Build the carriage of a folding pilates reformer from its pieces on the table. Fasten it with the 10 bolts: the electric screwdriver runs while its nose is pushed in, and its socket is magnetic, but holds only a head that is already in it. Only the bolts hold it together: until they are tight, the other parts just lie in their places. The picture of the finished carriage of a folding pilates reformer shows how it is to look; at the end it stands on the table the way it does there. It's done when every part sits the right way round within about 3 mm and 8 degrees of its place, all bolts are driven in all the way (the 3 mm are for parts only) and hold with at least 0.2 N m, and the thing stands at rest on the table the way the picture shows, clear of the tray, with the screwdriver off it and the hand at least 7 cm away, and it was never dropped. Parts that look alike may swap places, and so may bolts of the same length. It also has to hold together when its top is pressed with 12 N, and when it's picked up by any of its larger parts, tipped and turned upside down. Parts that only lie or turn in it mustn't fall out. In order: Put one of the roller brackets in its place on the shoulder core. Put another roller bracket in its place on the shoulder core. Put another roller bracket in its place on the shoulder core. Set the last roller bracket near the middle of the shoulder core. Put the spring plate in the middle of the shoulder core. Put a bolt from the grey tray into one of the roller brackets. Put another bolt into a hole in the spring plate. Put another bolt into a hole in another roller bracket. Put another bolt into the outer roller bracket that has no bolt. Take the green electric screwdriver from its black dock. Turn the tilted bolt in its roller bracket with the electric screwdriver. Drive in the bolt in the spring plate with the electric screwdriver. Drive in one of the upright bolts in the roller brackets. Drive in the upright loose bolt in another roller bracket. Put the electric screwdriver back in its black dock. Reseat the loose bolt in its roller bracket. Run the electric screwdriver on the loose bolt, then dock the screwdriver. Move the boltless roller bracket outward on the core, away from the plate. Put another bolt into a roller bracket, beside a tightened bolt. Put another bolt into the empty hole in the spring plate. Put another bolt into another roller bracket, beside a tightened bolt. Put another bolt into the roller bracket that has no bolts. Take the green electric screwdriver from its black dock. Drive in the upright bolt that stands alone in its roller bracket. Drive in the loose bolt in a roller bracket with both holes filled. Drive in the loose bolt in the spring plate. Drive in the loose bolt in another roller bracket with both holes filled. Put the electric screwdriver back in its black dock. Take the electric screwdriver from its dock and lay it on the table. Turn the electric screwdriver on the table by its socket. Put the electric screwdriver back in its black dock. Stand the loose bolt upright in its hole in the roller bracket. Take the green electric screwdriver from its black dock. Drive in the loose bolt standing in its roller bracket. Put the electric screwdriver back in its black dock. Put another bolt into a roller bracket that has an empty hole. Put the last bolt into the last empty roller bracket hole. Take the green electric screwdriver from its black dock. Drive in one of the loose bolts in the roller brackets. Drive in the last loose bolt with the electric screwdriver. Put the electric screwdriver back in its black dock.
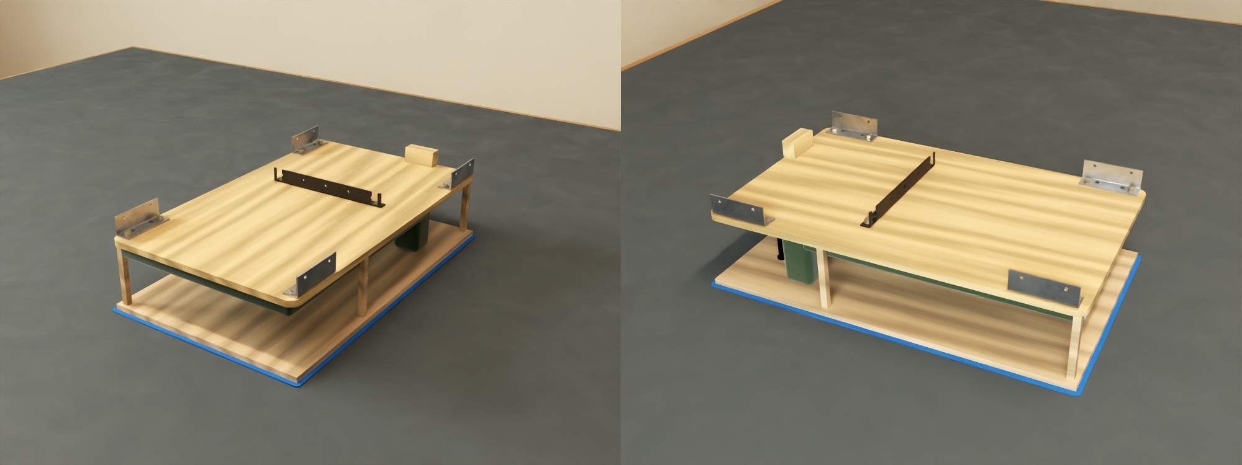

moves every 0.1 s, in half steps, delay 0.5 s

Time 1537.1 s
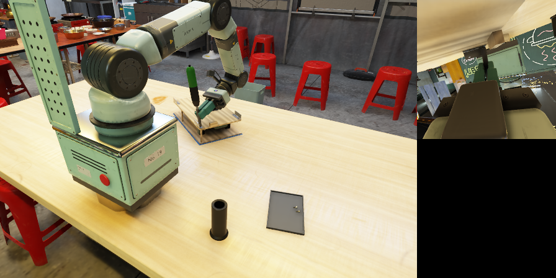C531 R490615479436542436565487425010e502525475

hold
hold
hold
hold
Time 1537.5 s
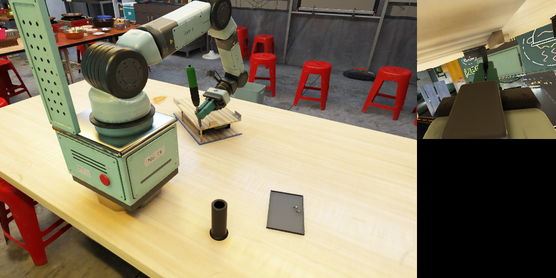C531 R490615479435542436565487425010e502525475

hold
hold
hold
hold
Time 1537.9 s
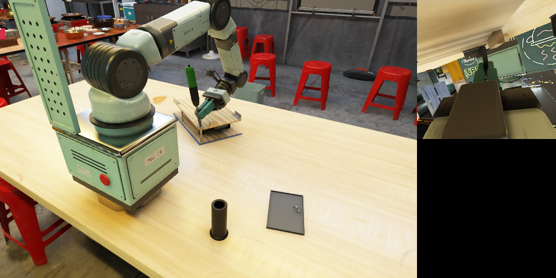C531 R490615479436542436565487426010e502525475

hold
hold
hold
hold
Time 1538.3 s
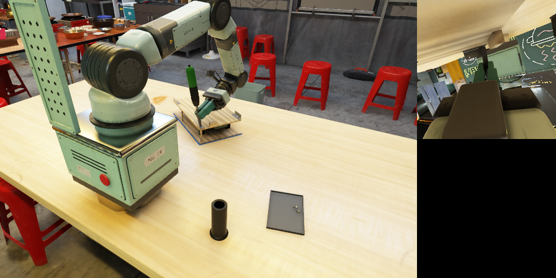C531 R490615479435542437565488425010e502525475

hold
hold
hold
hold
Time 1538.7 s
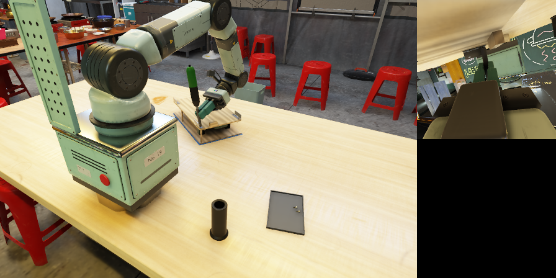C531 R490615479436542436565486426010e502525475

hold
hold
hold
hold
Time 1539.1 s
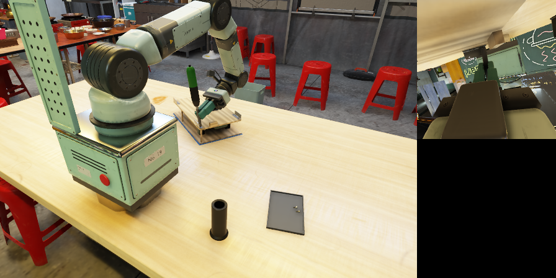C531 R490615479436542436565487425010e502525475

hold
hold
hold
hold
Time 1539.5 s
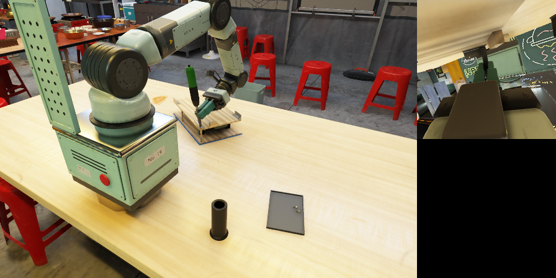C531 R490615479436542436565486426010e502525475

hold
hold
hold
hold
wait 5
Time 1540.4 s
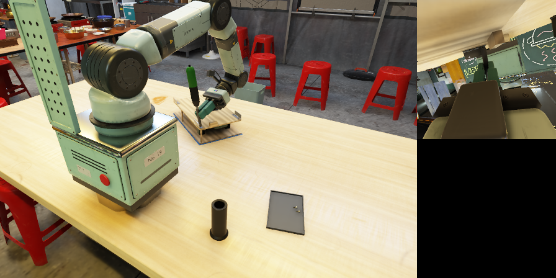C531 R490615479436542436565486426011e502525475

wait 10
R500498500
hold
R498494501
hold
R500492500
R500494500
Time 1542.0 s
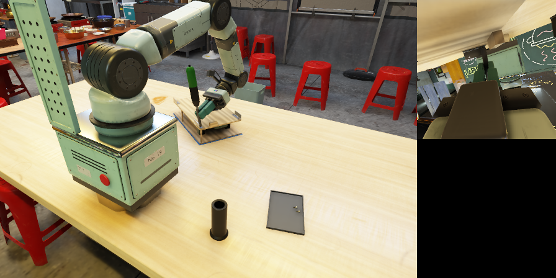C531 R490615479436542436565486426011e502525475

R500494500
hold
R500496500
R500496500
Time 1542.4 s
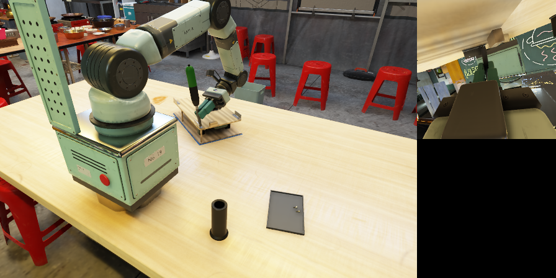C531 R490614479436543436566486426011e502524475

hold
hold
hold
hold
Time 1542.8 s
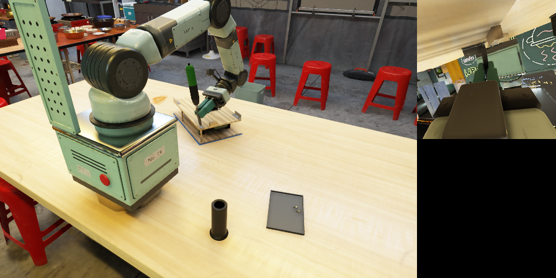C531 R490614479436543436566486426011e502523475

hold
hold
hold
hold
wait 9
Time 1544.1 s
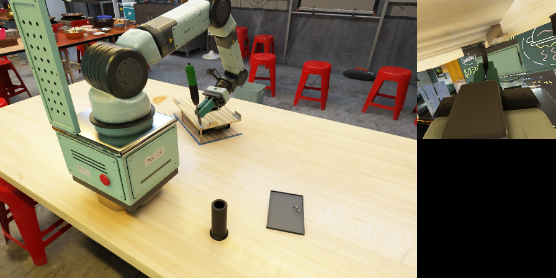C531 R490613479436542436566486426011e502523475

hold
hold
hold
hold
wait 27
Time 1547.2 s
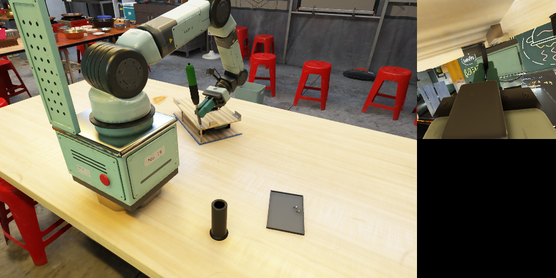C531 R490613479436543436566486426011e502523475

hold
hold
hold
hold
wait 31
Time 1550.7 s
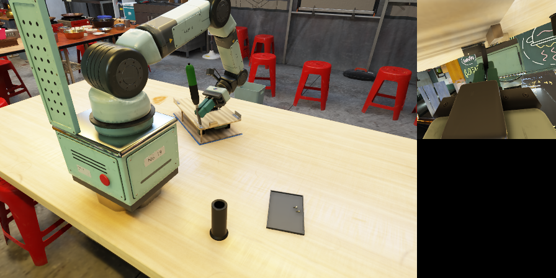C531 R490613479436543436566486426011e502523475

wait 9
R500498500500498503500
R503498500500496506500
R505498503501494510500
R510498505502492511500
R512498505502492511500
R512498505502496511500
R514498507504498510500
R514500507505500509500
